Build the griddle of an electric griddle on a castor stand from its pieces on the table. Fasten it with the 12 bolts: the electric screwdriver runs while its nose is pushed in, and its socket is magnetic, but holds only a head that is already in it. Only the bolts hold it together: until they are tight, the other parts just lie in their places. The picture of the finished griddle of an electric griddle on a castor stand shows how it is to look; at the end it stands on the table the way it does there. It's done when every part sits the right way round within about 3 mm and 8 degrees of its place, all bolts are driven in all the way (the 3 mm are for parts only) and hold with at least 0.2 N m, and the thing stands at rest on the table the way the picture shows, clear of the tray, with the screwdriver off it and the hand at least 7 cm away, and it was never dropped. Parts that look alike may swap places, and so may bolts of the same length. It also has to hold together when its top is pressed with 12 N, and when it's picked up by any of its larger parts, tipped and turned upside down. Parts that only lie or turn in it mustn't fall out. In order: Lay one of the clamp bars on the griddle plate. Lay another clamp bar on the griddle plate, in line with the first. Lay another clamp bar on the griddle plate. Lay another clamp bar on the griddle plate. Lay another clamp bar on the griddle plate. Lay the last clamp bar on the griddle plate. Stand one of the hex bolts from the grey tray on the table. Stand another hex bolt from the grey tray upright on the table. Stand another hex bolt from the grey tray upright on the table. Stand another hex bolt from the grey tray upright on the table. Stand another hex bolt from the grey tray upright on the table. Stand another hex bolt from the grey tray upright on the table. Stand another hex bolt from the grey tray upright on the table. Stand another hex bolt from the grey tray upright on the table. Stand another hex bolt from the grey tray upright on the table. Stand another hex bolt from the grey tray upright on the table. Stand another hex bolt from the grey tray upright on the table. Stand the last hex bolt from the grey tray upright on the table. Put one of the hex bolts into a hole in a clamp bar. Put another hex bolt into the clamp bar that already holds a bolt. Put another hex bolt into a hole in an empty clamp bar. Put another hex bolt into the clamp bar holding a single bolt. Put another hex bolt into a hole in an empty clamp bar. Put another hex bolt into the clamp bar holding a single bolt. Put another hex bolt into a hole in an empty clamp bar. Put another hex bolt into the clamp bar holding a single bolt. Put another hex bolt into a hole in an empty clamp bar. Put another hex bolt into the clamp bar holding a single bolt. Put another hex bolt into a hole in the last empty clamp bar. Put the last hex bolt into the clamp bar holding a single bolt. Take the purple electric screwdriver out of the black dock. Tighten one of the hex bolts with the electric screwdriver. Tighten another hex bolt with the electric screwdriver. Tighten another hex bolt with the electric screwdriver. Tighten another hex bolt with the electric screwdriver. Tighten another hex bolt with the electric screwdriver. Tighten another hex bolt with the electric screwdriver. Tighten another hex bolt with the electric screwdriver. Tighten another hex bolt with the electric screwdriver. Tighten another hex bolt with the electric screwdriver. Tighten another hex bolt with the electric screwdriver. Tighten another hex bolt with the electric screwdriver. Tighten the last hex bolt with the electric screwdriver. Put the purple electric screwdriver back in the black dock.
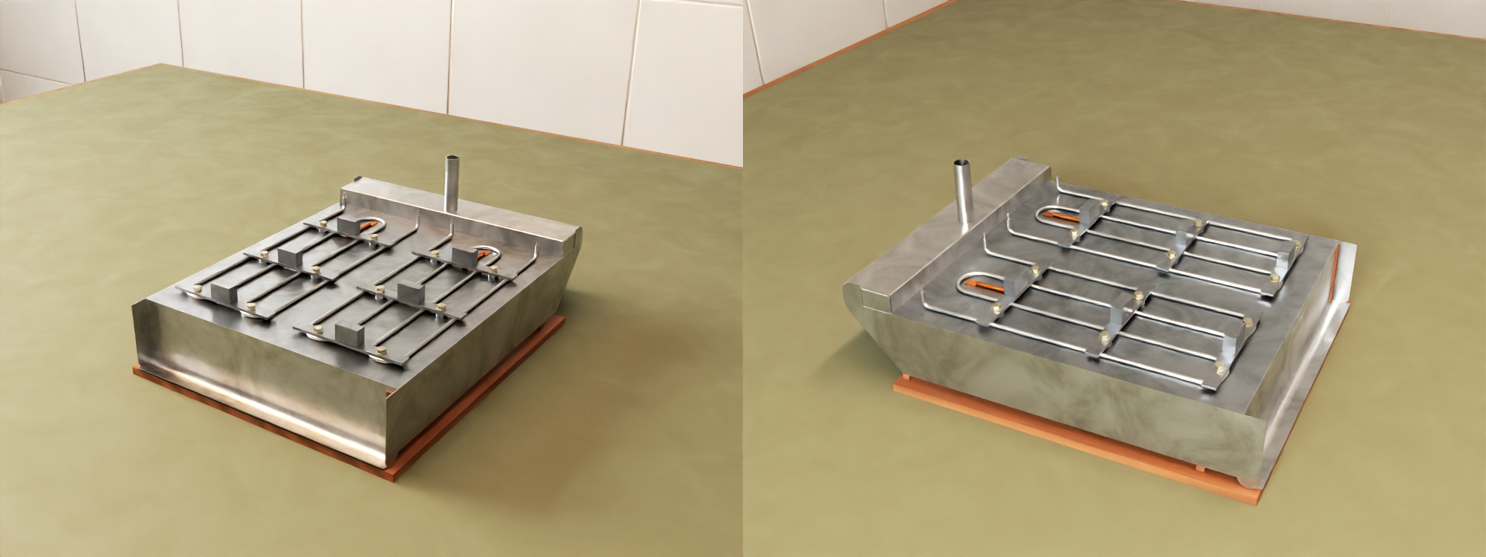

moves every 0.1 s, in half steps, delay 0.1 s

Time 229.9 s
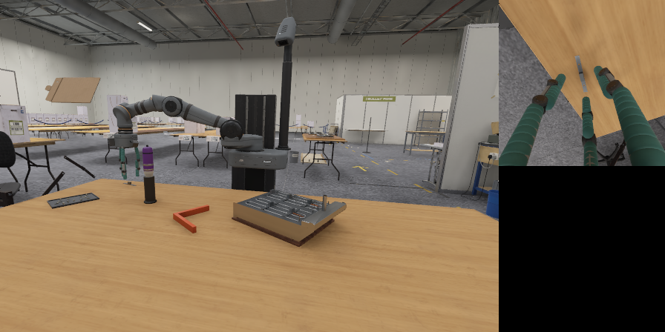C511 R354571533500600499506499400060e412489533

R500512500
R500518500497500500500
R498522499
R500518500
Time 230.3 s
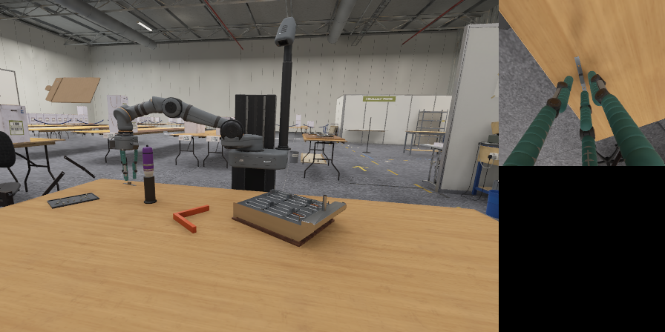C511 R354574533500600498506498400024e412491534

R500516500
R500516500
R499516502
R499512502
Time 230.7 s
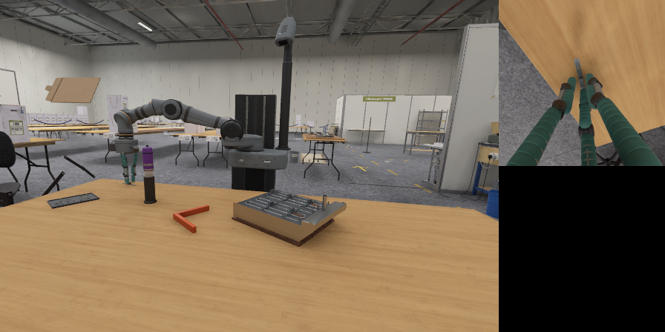C511 R354578533500600498506498400021e411493534

R500508500
hold
hold
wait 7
R500500500498500499478
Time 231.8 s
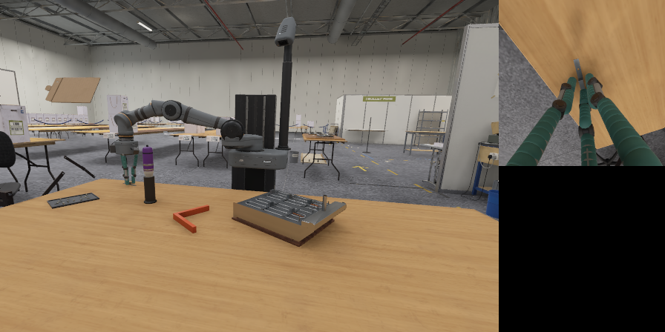C511 R354579533500600498506498400021e411493533

hold
R499500502500500500500
hold
hold
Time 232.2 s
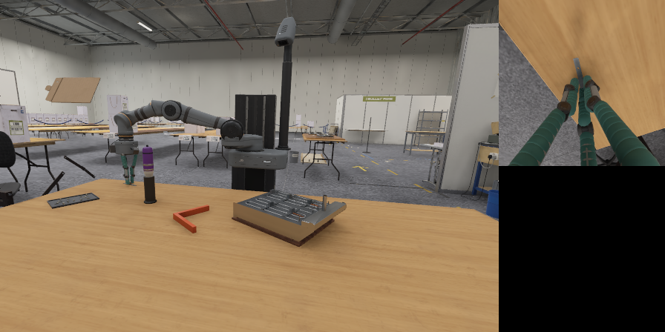C511 R353579533500600498506498400011e411493534

hold
hold
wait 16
R500498500
R500492500
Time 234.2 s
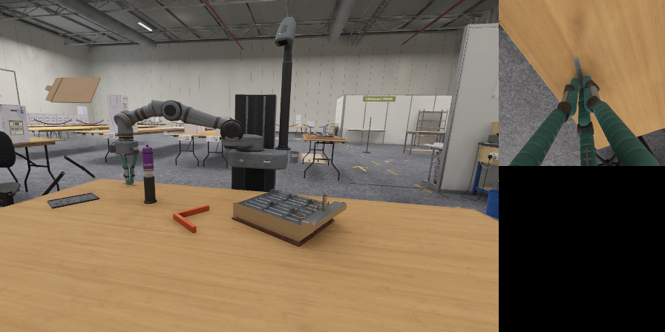C511 R353579533500600498506498400010e411493534

R500484500e503498500
R500474500
R501466498
R500456500
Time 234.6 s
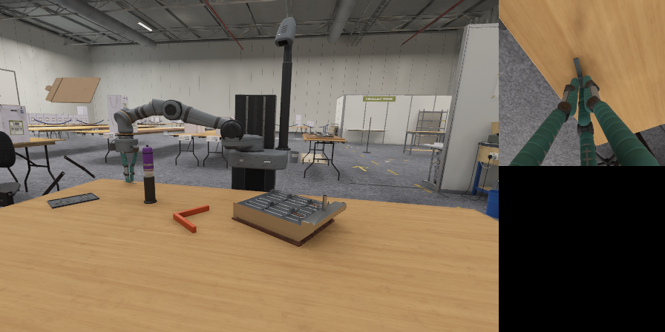C511 R353574533500600498506498400010e412491534

R502446501
R505434496
R512430491501496498500
R526440485501492498500
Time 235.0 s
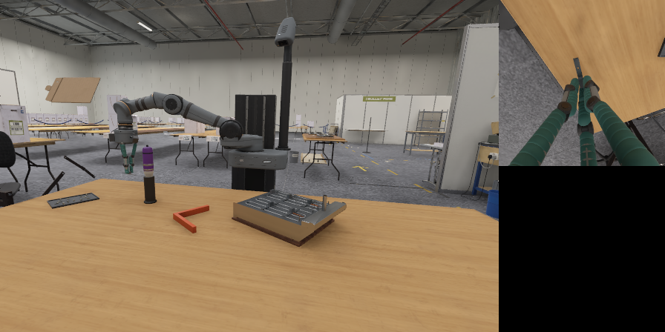C511 R354562532500600498507498400010e414483534

R544458475500490500500
R562476464500486500500
R575488454501482498500
R583498450501478498500
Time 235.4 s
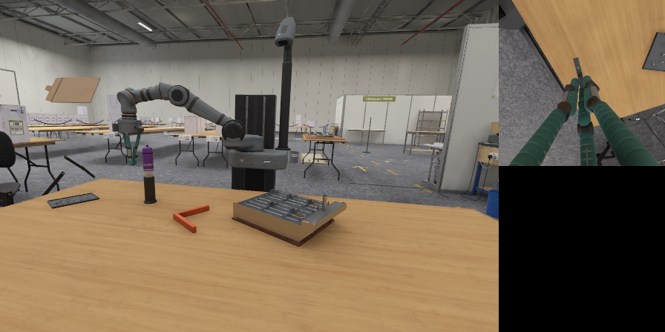C511 R365553526499600497516497401010e426474528

R588502446501478498500e579476462
R591500446501478498500
R591498446501478498500
R591500446501478498500
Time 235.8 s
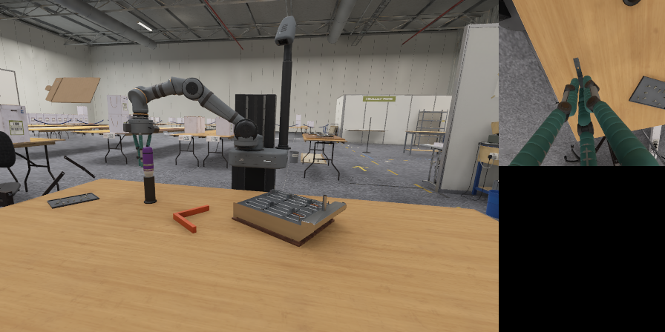C511 R384553514500600498533498406010e444468521

R591498446501478498500
R589498444501478498500
R589500444501478498500
R591500446501478498500
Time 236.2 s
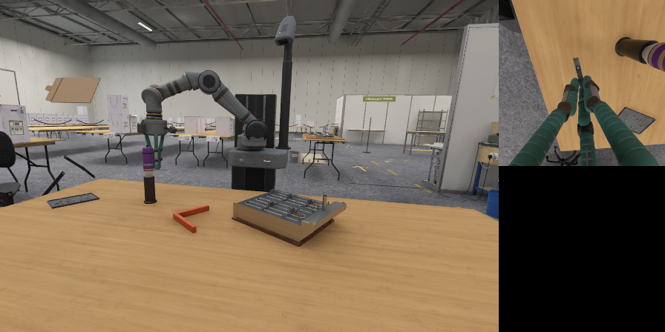C511 R404553502500600498548498412010e461462516

R591498446501478498500
R592498444501478498500
R589500444501478498500
R586502445500478500500e562494487
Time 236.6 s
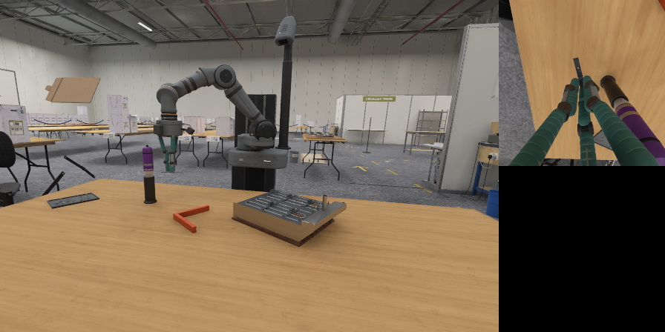C511 R424553489500600499562499422010e476458512

R588502446500478500500
R588500446501478498500
R588500446501478498500
R590502447498478499500
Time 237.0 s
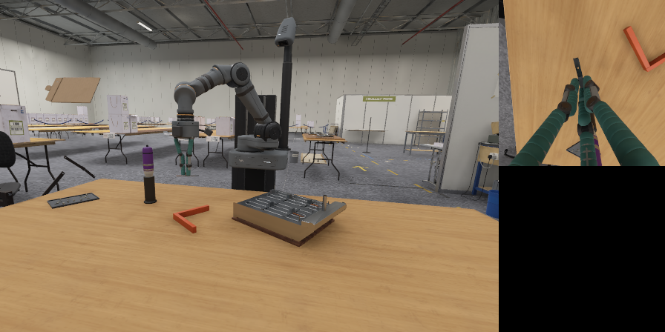C511 R441553479500600499573500432010e487457510

R592500447498478499500
R591498446500478500500
R591500446501478498500
R590500447500476497500
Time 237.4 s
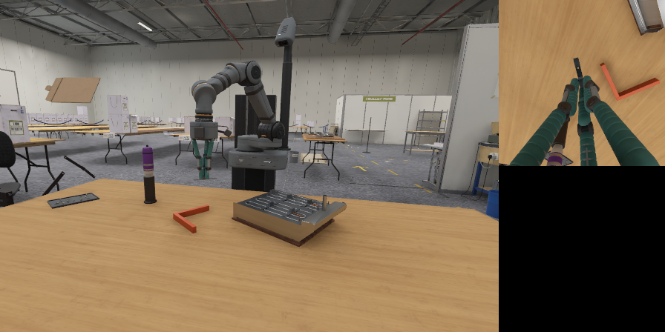C511 R464553466500600500585500447010e501455506

R588498446498476499500
R589498444500478500500
R592500444500478500500
R588502446498478499500e542516477
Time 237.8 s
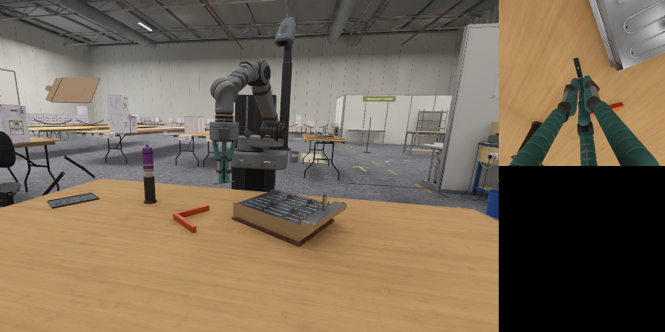C511 R484553454500600501593500463010e510457501

R580502450498480499500
R568500459498484499500
R552502467498488499500
R533510480498492499500
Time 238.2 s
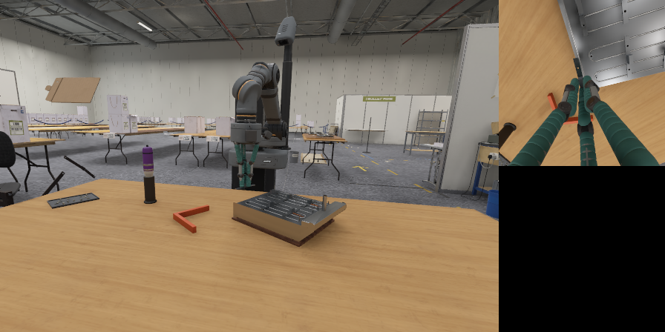C511 R500554443500600500597500476010e517460496

R518516489498494499500
R508522496
R501524498
R500518500
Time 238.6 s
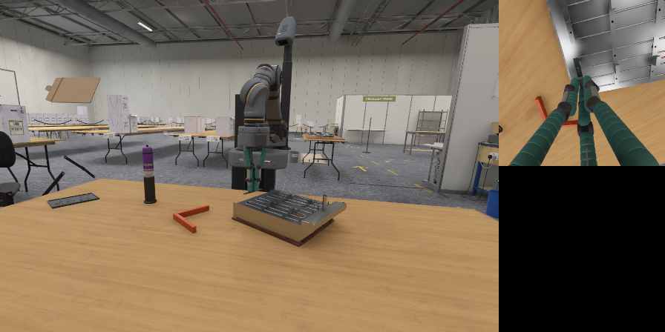C511 R504558441501600500598499480010e518462494

R500510500
hold
hold
hold
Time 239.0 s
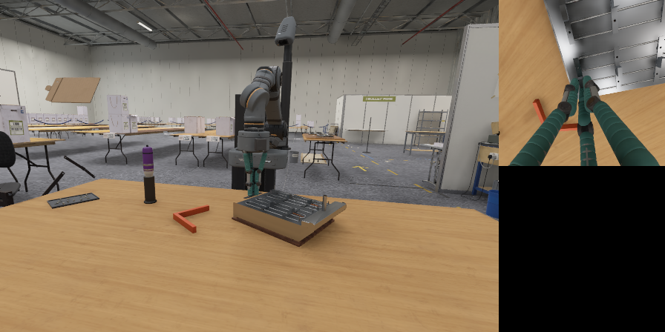C511 R504560441501600500598499480010e518462494

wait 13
R500502500
R500504500
R499506502
R499508502500500497500
R500510500
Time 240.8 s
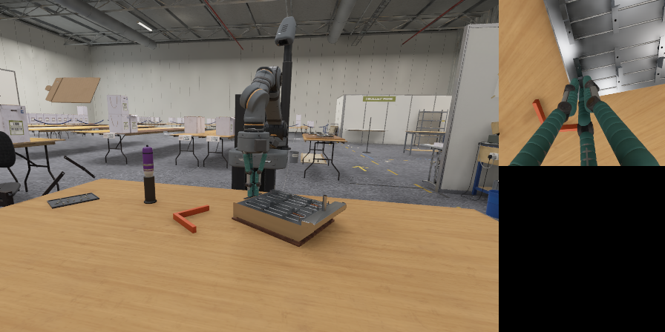C511 R504561441501600500598499480010e518463493

R500512500500500497500
R500510500
R500506500
R500504500
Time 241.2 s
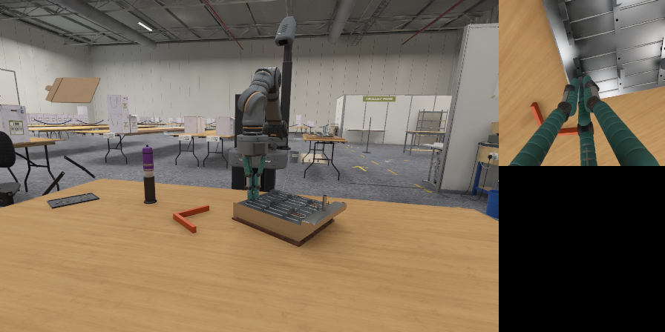C511 R504563441503600500598497480010e517463493

hold
R500502500
hold
hold
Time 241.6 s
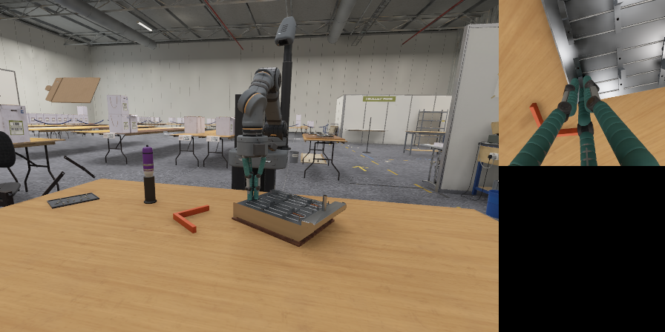C511 R504563441503600500598497480010e517464492

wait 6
R500502500
R500506500
R500506500e500510503
R500500500e500500500
hold
hold
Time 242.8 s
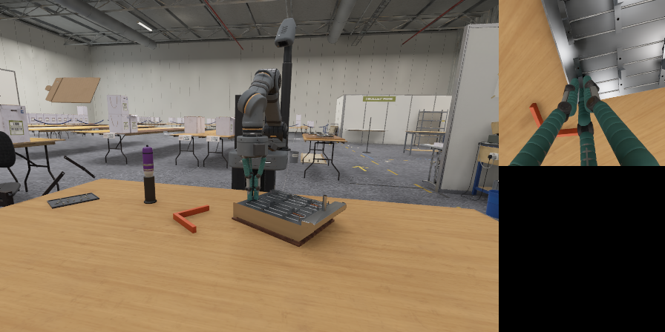C511 R504563441503600500598497480010e517464492

hold
hold
R500500500500500500515
R500500500500500500512
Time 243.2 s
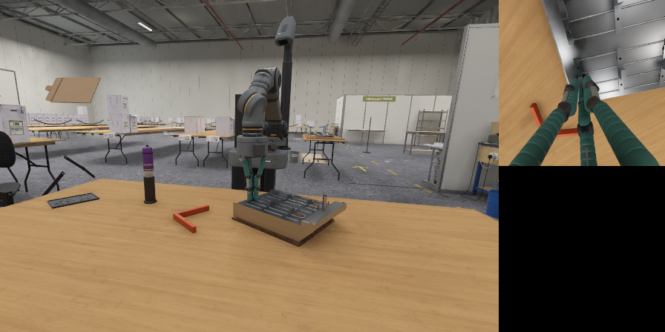C511 R504564441503600500598497480010e517464492

hold
hold
R500498500
R500496500
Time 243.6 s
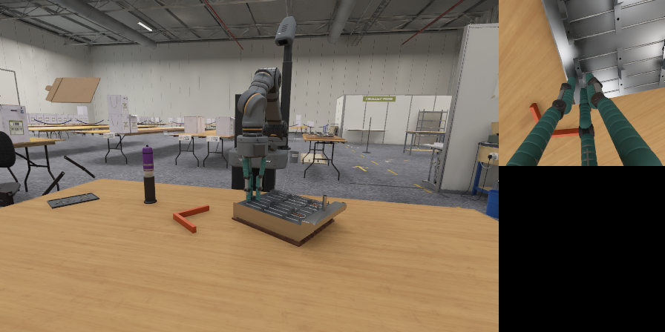C511 R504564441503600500598497480022e517464492

R500490500500500500540
R500482500
R498476499
R498472499
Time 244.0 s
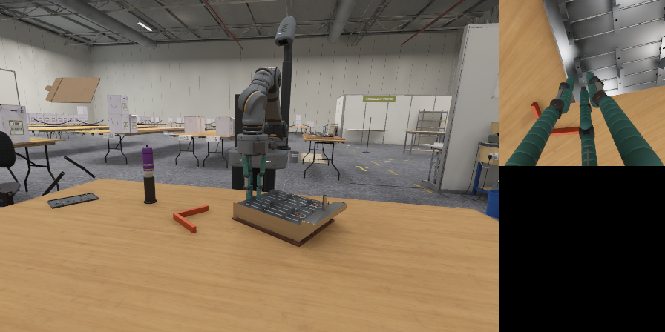C511 R504561441503600500598497480036e517462493

R500474500
R501480498
R501486498
hold
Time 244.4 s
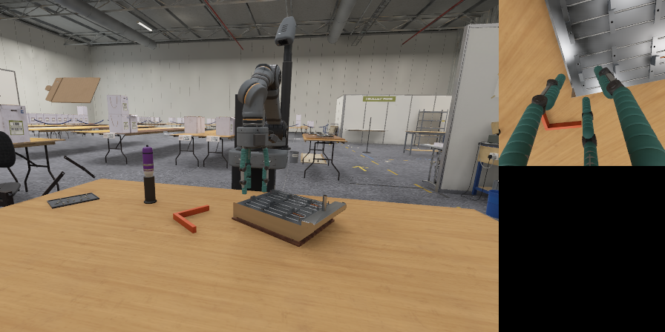C511 R504556441503600499598497480062e517460494

hold
hold
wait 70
R500496500
R500488500
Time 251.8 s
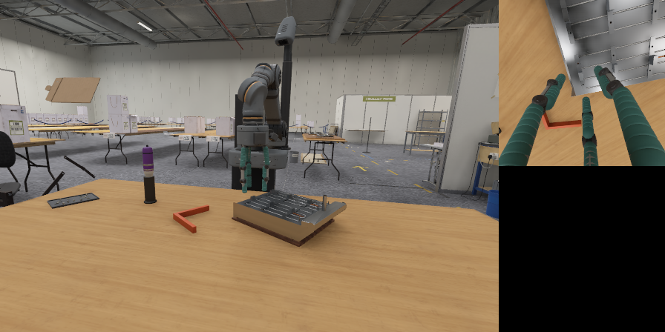C511 R504555441503600500598497480062e517460494

R500476500
R500458500
R500436500
R500416500
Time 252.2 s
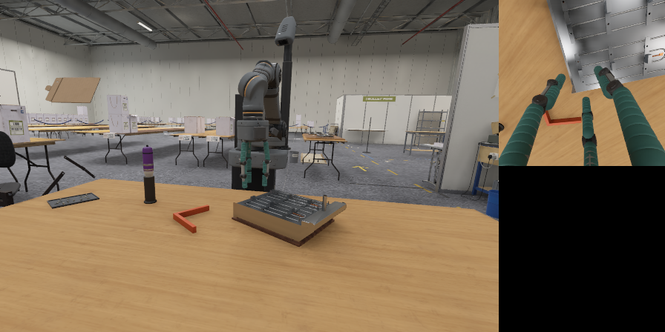C511 R504548441503600500598497480062e517457497

R499406502
R499404502
R500408500
R500422500
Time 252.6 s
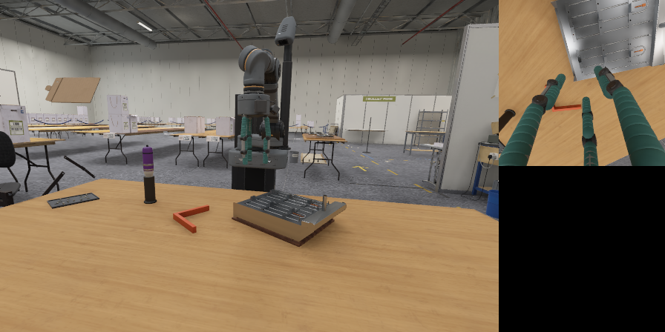C511 R504530441502600499598497480062e517453499

R500442500
R500464500
R498480499
hold
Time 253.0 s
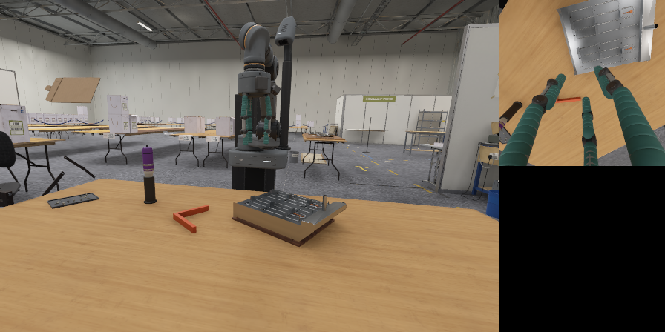C511 R504516441502600499598497480062e514451499

hold
hold
R502500501
B500499500
B500494500
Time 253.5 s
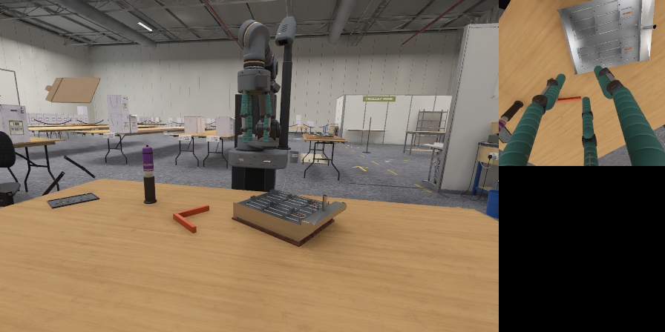C511 R504515441503600500598497480062e514451498

B500486500
B500477500
R496500499 B500469500
B500462500
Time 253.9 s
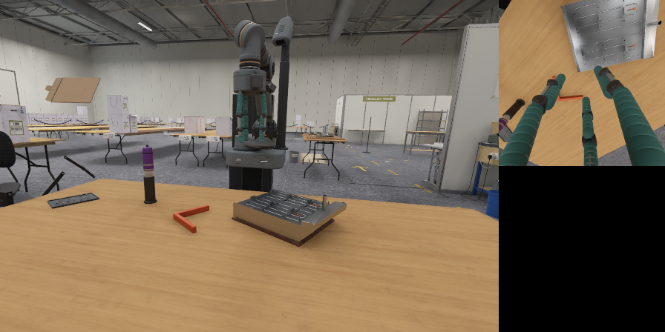C511 R497515443502600500598498480062e505451500

B500456500
B500450500
B500444500
B500440501
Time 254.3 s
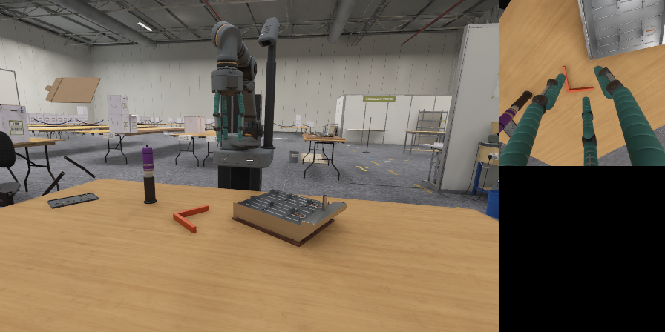C511 R477515446503600500598497480062e484451504

B499436501
B499433500
B500431500
B500430500
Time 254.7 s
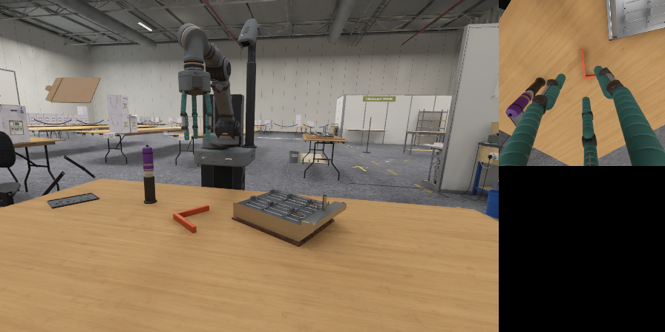C511 R453515451503600500598497480062e463451508

B499431500
B499432500
B500434500
B500437500
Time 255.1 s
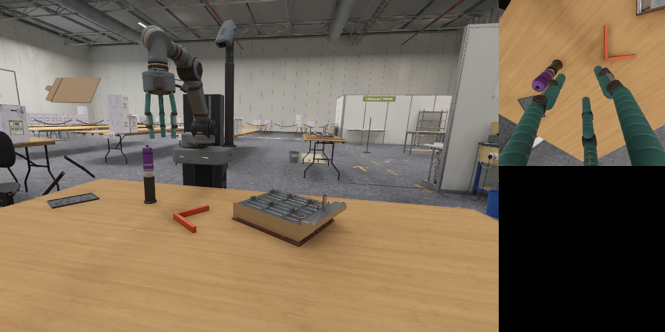C511 R419515458503600500598497480062e425451516

B500441501
B500446501
B499451500
B499457500
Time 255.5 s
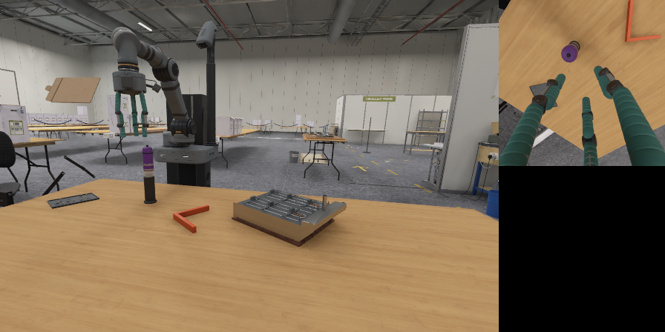C511 R396515462503600500598497480062e407451519

B500464500
B500472500
B500480500
B500488500
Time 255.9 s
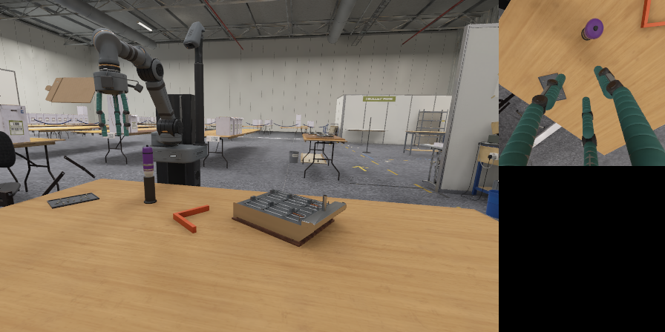C511 R380515465503600500598497480062e391451522

hold
hold
hold
hold
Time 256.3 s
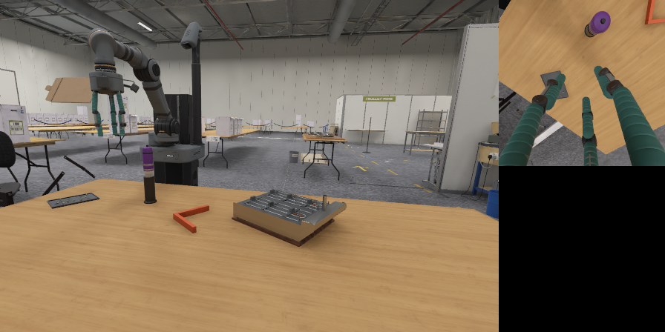C511 R378515466503600500598497480062e388451523

hold
hold
hold
hold
hold
